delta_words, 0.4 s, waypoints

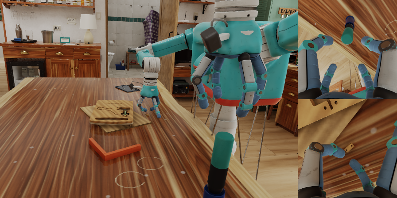R 16 379 1016, -1 100 2, 88 0 47, 16, tips 0 -15 111, 96 0 109, 0 15 111, -95 0 110. L 138 113 373, 9 100 4, -99 9 -14, 69, tips 0 42 123, 42 0 123, 0 -41 123, -41 0 123. Base. Camera 1166, 1 30 95, 100 -5 0

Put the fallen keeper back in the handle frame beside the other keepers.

R down 2 away 1 open 1t500500500i500500500m500500500r499500499 L right 0 tipaway 0 open 1t500500500i500500500m500499500r500500500 B500500500
